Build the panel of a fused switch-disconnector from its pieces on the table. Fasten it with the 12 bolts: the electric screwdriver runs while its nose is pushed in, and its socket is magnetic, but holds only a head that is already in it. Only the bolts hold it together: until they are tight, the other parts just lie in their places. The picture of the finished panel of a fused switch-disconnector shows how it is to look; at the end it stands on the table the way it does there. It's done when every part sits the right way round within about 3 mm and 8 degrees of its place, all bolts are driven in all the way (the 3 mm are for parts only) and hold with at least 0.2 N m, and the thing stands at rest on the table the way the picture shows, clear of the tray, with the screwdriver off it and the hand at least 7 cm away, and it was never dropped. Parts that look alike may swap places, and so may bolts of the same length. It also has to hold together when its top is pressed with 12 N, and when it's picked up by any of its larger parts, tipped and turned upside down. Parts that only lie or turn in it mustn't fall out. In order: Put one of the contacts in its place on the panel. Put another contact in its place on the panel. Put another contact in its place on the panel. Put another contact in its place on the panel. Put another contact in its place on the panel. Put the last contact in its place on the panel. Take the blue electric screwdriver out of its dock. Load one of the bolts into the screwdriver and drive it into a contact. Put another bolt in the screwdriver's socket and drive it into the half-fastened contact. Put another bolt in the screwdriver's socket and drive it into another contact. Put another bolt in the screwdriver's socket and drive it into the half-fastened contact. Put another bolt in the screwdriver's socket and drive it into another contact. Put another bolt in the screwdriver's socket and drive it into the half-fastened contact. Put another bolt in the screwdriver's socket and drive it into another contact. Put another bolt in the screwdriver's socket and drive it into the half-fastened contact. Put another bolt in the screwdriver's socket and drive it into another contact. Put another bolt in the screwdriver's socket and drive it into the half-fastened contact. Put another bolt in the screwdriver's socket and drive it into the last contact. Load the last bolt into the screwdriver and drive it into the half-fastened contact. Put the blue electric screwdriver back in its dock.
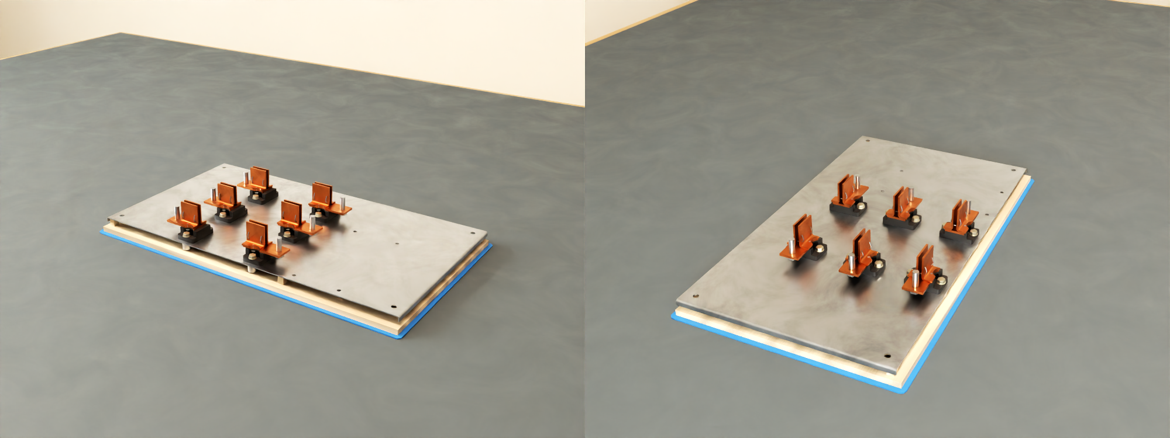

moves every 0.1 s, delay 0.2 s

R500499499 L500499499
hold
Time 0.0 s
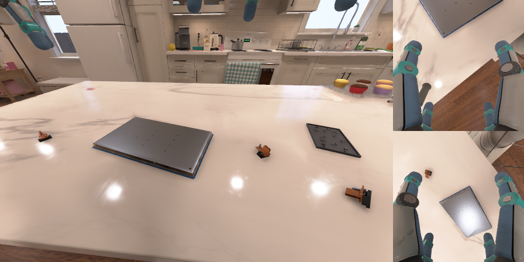C534 R519489292500600500400500506126t500427623i572500623m500572623r428500623e587457288 L428498300500600500600500494126t500573623i573500623m500427623r427500623e368464266

L500498499
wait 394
Li504500498r496500498
Li512500494r488500494
Li515500492r485500492
Li514500492r486500492
Li511500492r489500492
Li509500493r491500493
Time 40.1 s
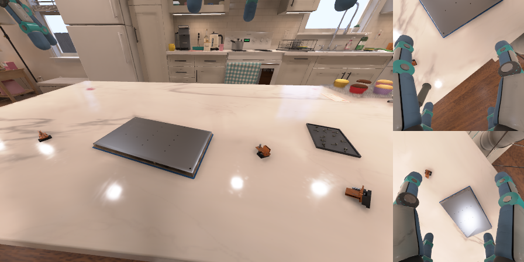C534 R519489292500600500400500506126t500427623i572500623m500572623r428500623e587457288 L428498300500600500600500494126t500573623i587500616m500427623r413500616e368464266

Li507500494r493500494
hold
hold
hold
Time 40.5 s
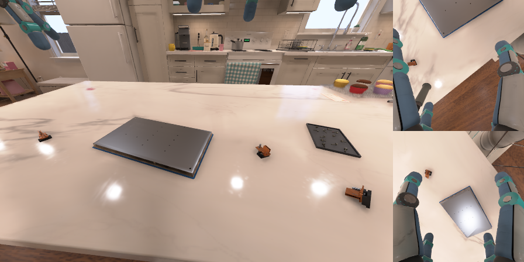C534 R519489292500600500400500506126t500427623i572500623m500572623r428500623e587457288 L428498300500600500600500494126t500573623i596500609m500427623r404500609e368464266

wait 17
L499498500t500496500m500504500
L497500505500499500500t500488500m500512500e499495498
L493501511500497500500t500488500m500512500
L487503519500494500500t500490500m500511500e499496498
L482505527500492501500t500493500m500511500
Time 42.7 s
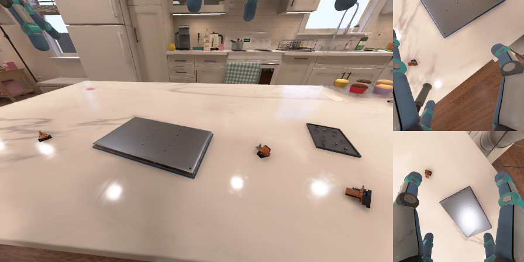C534 R521489292500600500400500507126t500427623i572500623m500572623r428500623e589457288 L429499305500600500600500494111t500562624i597500608m500438624r403500608e369463268

L477506534500490501500t500495500m500511500
L475507539500489501500t500495500m500511500
L474508541500489501500t500494500m500511500
L474509541500488501500t500493500m500511500
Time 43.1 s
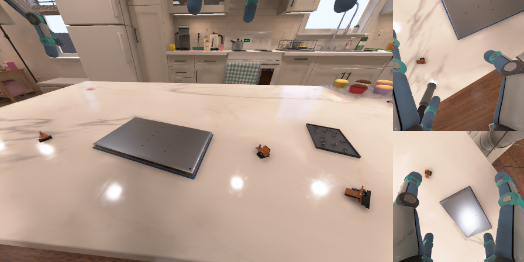C534 R519489292500600500400500506126t500427623i572500623m500572623r428500623e587457288 L417502317499600499600501510091t500555624i597500608m500450623r403500608e369464267

L472509536501485502500t500492500m500512500
L468509530501482502500t500492500m500512500
L465510520501477502500t500492500m500512500
L461511511500471503500t500491500m500513500
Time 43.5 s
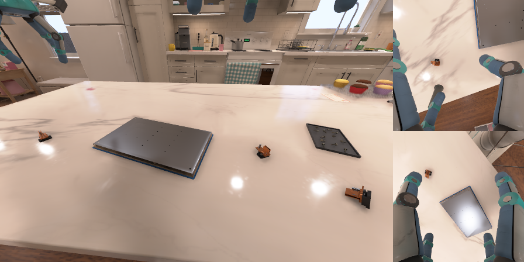C534 R519489292500600500400500506126t500427623i572500623m500572623r428500623e587457288 L404507333498600498595503531069t500545624i597500608m500463624r403500608e372467271

L457512504500467504500t500488500m500513500
L455514501501464504500t500487499m500512499
L453515500502463504500t500487499m500507499
L452515500501463504500t500487500m500505500
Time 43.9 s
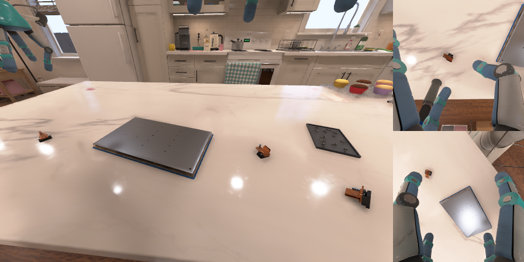C534 R519489292500600500400500506126t500427623i572500623m500572623r428500623e587457288 L386513336494600496569507572041t500532624i597500608m500478624r403500608e370468269

L452515500501463504500t500495499i499500501m500505498
L453515500502463505500t500488495i496500503m500521490r503500503
L455514500502465505500t500479487i495500504m500532478r505500504
L457513500502466505500t500478487i495500504m500530477r505500504
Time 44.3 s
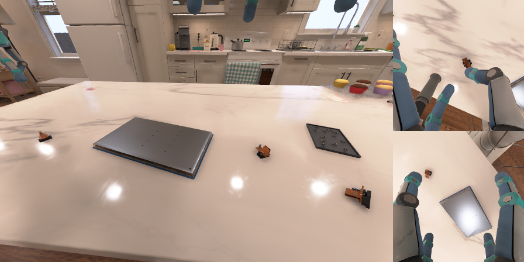C534 R519489292500600500400500506126t500427623i572500623m500572623r428500623e587457288 L363521336491599493514508599011t500517620i594500610m500492618r404500609e369470267

L456514501503465506500t500488494i495500504m500514490r505500504
L455515500503464506500t500508507i504500497m500481511r496500497
L456514495503468505500
L459513489503474505500t500507504m500482509
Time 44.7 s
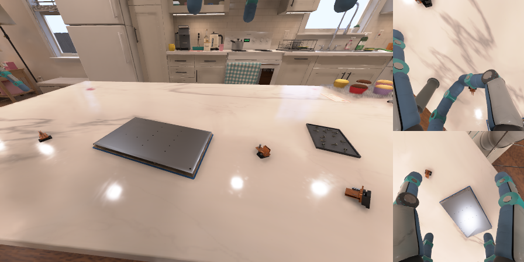C534 R519489292500600500400500506126t500427623i572500623m500572623r428500623e587457288 L344529336488599490462504592002t500512620i593500611m500496617r406500611e372473271

L464511480502482504500
L468509472501491502500
L470507465501497501500
L471508460t500501500
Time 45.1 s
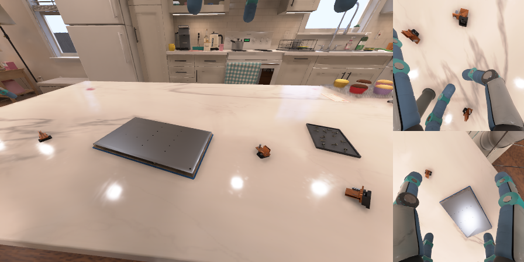C534 R519489292500600500400500506126t500427623i572500623m500572623r428500623e587457288 L331533328486598490442500582020t500517623i596500609m500483623r404500609e370475268

L472508458500500500500
L473508460
L475510464
L478512469
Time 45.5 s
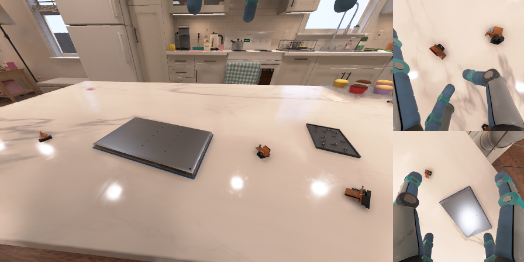C534 R519489292500600500400500506126t500427623i572500623m500572623r428500623e587457288 L319538311485598490442500581021t500518623i596500609m500482623r404500609e361474253

L484515479
L490516488
L495513494
L499508497
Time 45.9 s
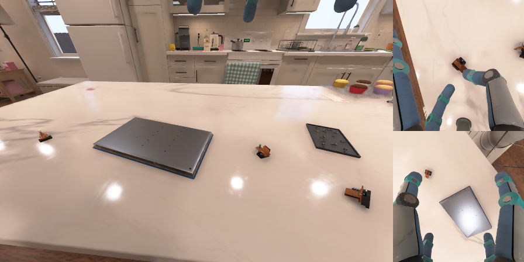C534 R519489292500600500400500506126t500427623i572500623m500572623r428500623e587457288 L312544301486598490442500581022t500518623i596500609m500482623r404500609e358475248

L500503498
hold
hold
hold
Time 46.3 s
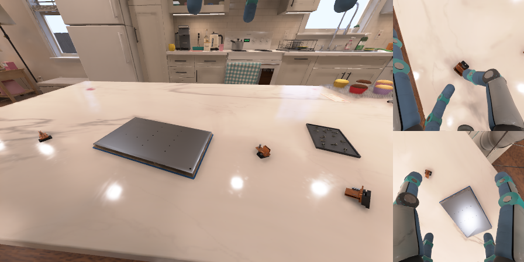C534 R519489292500600500400500506126t500427623i572500623m500572623r428500623e587457288 L311547301486598490442500581022t500518623i596500609m500482623r404500609e358477247

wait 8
L499503499500499499500
L498509499500498499500
L498514499500498500500
L498514498500498500500
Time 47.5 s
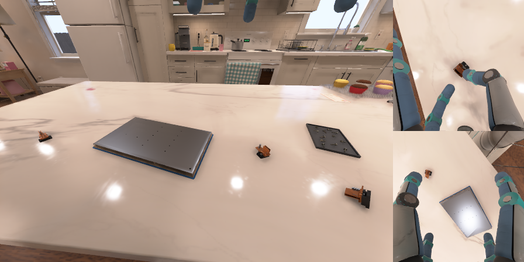C534 R519489292500600500400500506126t500427623i572500623m500572623r428500623e587457288 L311549300487599490441501580022t500518623i596500609m500482623r404500609e359478249

L499511498
L499506499
hold
L500500500
